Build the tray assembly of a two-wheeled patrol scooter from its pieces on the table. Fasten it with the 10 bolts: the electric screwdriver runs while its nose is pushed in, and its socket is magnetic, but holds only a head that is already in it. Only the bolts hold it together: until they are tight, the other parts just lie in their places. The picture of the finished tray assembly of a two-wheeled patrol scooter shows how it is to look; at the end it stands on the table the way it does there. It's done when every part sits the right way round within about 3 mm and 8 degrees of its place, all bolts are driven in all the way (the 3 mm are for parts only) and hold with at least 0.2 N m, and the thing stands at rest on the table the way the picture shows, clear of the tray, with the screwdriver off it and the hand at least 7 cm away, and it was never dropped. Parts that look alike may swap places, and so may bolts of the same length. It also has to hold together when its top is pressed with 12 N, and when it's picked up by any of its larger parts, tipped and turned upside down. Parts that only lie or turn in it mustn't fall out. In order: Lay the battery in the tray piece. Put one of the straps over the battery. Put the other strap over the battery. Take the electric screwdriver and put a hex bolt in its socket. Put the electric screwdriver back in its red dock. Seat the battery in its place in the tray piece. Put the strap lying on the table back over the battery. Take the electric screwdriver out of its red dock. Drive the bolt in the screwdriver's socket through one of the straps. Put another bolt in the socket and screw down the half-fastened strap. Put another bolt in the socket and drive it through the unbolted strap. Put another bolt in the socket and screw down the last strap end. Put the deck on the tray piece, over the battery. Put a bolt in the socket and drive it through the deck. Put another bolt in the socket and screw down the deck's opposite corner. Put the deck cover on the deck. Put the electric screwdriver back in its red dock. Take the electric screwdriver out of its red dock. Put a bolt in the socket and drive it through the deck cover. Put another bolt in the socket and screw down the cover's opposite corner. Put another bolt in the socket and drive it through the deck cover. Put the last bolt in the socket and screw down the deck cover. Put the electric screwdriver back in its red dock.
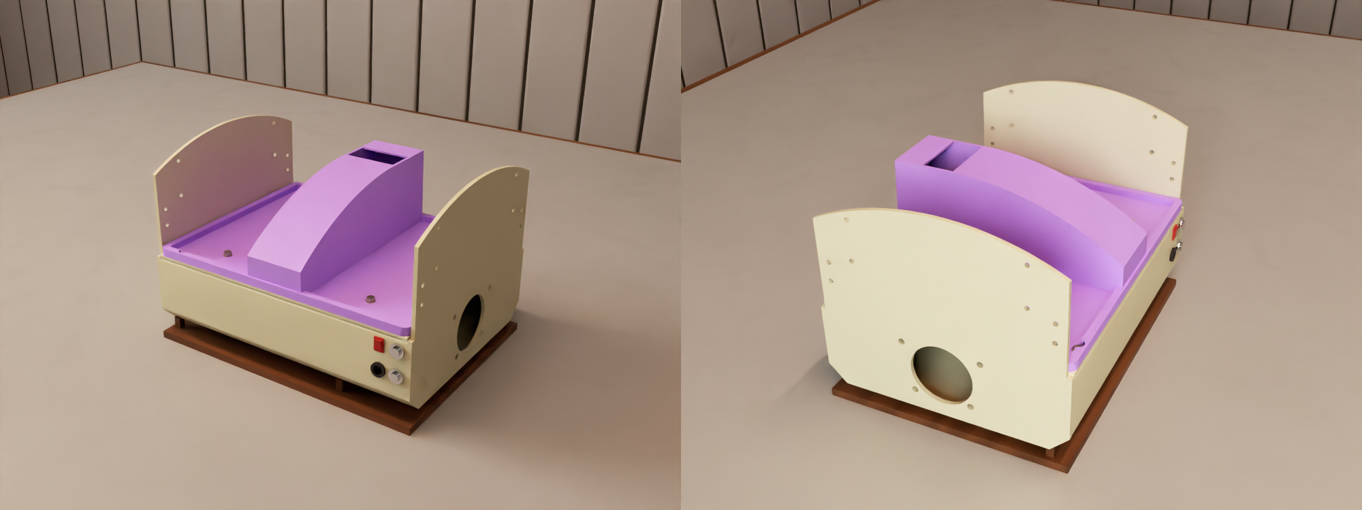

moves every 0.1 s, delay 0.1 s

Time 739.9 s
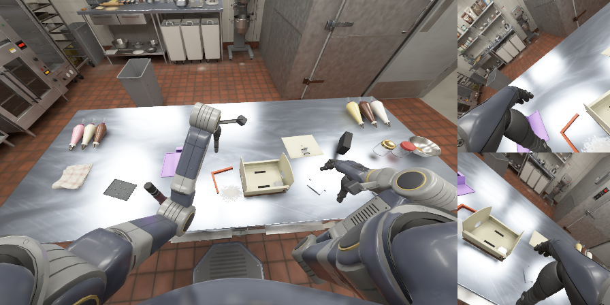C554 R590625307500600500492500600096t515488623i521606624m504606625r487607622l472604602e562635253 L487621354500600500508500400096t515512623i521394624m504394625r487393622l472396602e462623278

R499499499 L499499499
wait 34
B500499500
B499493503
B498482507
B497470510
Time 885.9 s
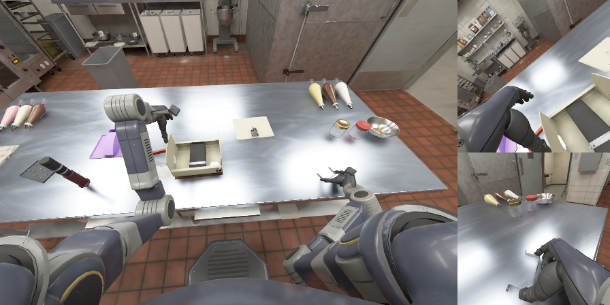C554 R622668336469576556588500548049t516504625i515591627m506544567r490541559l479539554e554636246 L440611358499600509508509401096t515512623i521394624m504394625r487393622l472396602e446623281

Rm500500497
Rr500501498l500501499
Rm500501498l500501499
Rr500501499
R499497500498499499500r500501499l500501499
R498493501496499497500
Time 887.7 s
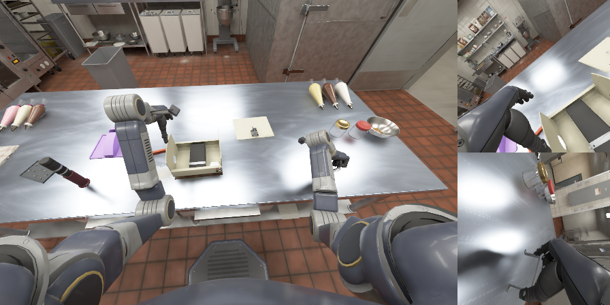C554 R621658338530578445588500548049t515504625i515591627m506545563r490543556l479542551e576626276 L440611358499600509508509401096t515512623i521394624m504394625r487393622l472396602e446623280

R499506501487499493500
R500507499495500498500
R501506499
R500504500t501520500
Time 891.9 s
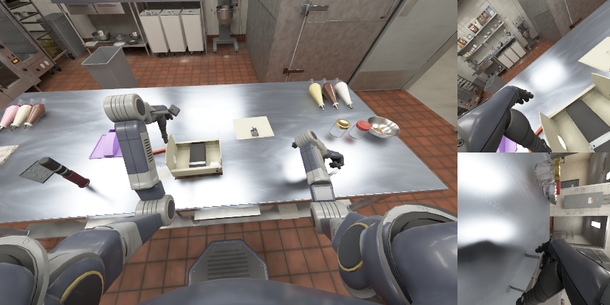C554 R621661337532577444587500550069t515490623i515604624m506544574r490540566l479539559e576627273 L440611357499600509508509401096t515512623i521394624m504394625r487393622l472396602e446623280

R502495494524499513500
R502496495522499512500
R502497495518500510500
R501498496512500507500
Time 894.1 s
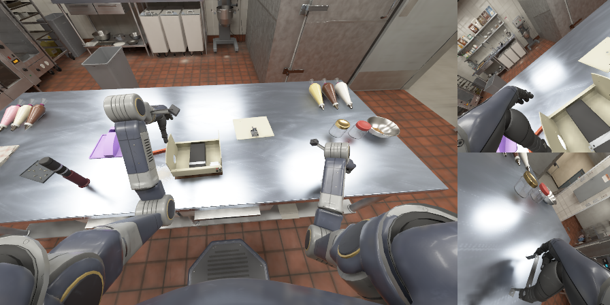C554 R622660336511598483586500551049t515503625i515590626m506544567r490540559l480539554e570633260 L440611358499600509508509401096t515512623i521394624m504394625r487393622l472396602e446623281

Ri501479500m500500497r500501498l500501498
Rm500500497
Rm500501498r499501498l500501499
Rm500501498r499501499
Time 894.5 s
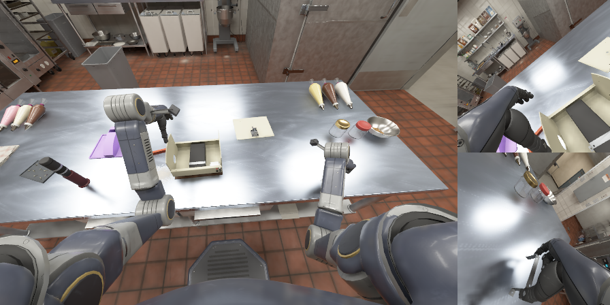C554 R622660336510598483586500551049t515504625i515591626m506545563r490541557l479541552e570633260 L440611358499600509508509401096t515512623i521394624m504394625r487393622l472396602e446623281

Rl500501499
Rt500521499r500502499l500501499
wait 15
Rt501521499
hold
hold
hold
hold
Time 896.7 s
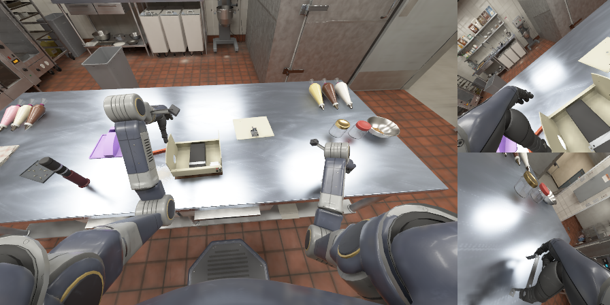C554 R622660336510598483586500551049t515504625i515591626m506545562r490543556l478542551e570633260 L440611358499600509508509401096t515512623i521394624m504394625r487393622l472396602e446623281

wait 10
R500497499
R500493499
R500487500
R498479501500499500500
R495471501500498500500
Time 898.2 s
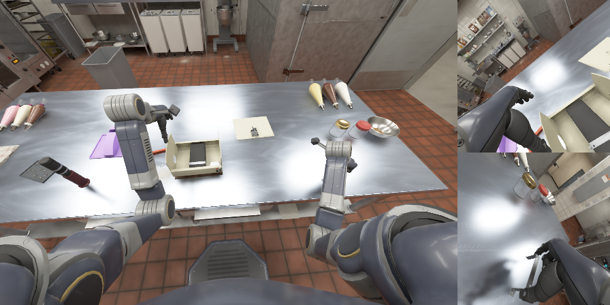C554 R622656337511598483586500551049t515504625i515591626m506545562r490543556l478542551e572632262 L440611358499600509508509401096t515512623i521394624m504394625r487393622l472396602e446623281

R494465500500497500500
R492461500500496500500
R491456500500496500500e516490515
R490454500499496500500
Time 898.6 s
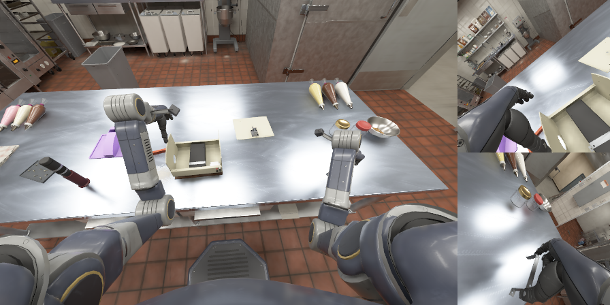C554 R619640337512598484583499555049t515504625i515591626m506545562r490543556l478542551e576629266 L440611358499600509508509401096t515512623i521394624m504394625r487393622l472396602e446623281

R490454501499495500500
R488454502500494501500
R482455503500492501500
R476460504500490500500
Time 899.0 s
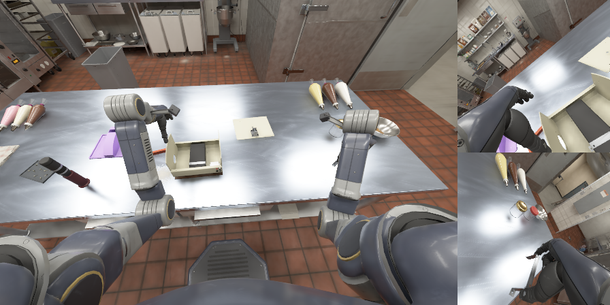C554 R614620338513598484578500562049t515504625i515591626m506545562r490543556l478542551e583623276 L440611358499600509508509401096t515512623i521394624m504394625r487393622l472396602e446623281

R472472504500488500500
R470480504500486500500e483498518
R465487504500483500500e467504518
R459495505500480500500e468506511
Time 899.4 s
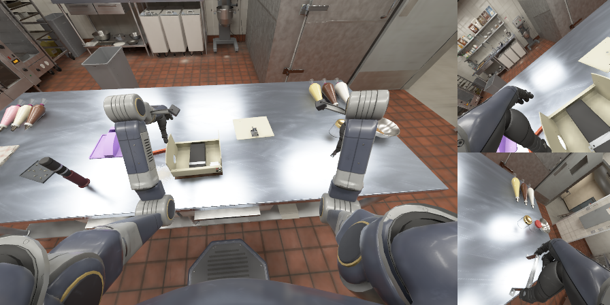C554 R601608340516598487564499577049t515504625i515591626m506545562r490543556l478542551e576621284 L440611358499600509508509401096t515512623i521394624m504394625r487393622l472396602e446623281

R455498507500478500500e475505505
R453498508500477500500
R452499508500477500500
R453500507500477500500
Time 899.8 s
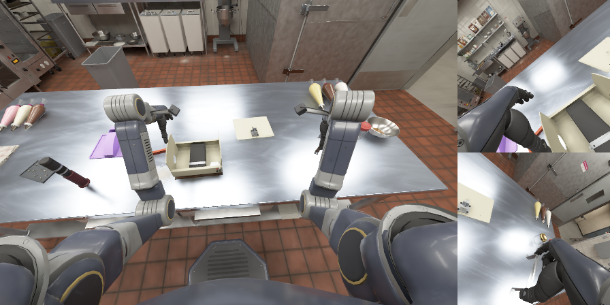C554 R581607344520598493534499594049t515504625i515591626m506545562r490543556l478542551e568623285 L440611358499600509508509401096t515512623i521394624m504394625r487393622l472396602e446623281

R453500507500477501500
R453499507500478501500
R454498507500478500500
R454499507500477500500
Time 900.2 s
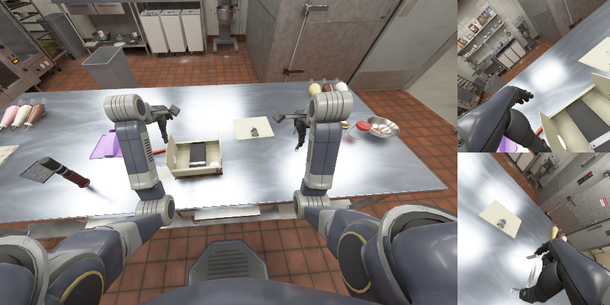C554 R560607348521598500500500600049t515504625i515591626m506545562r490543556l478542551e563623287 L440611358499600509508509401096t515512623i521394624m504394625r487393622l472396602e446623281

R453500508500477501500
R453499509500477501500
R453499509501477501500
R452499508501477501500
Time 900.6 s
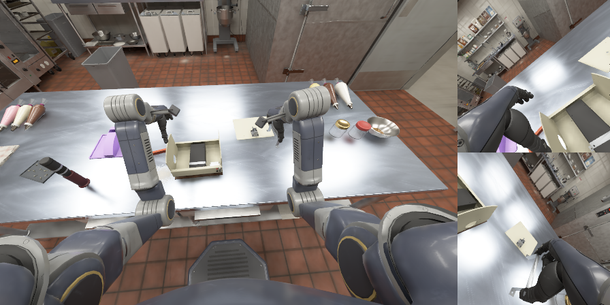C554 R539607352519598507464500593049t515504625i515591626m506545562r490543556l478542551e559621291 L440611358499600509508509401096t515512623i521394624m504394625r487393622l472396602e446623280

R452499507500478501500
R453498508500478500500
R454498509501477500500
R455498508500477501500
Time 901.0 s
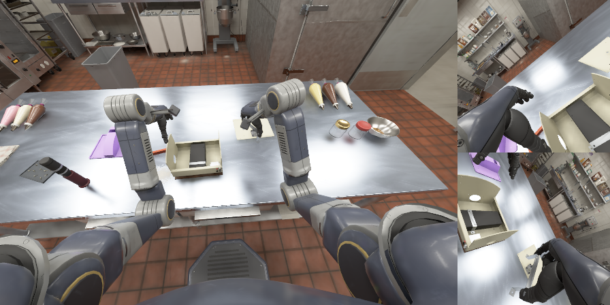C554 R517607356516598513434500575049t515504625i515591626m506545562r490543556l478542551e554617296 L440611358499600509508509401096t515512623i521394624m504394625r487393622l472396602e446623280

R455498508500477501500
R454498507501477501500
R454498506501478501500
R456499506500478501500
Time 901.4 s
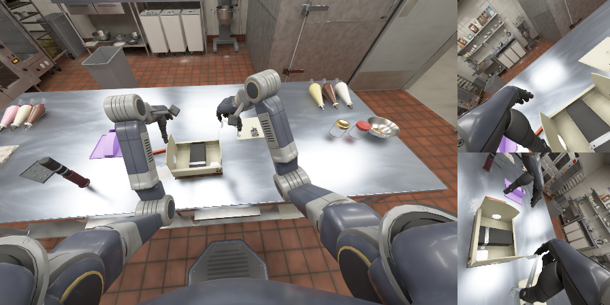C554 R496606360510598518412500547049t515504625i515591626m506545562r490543556l478542551e547611302 L440611357499600509508509401096t515512623i521394624m504394625r487393622l472396602e446623280

R456503508500477501500
R455507510501477501500
R459516510501480501500
R466527508500483501500e481493501
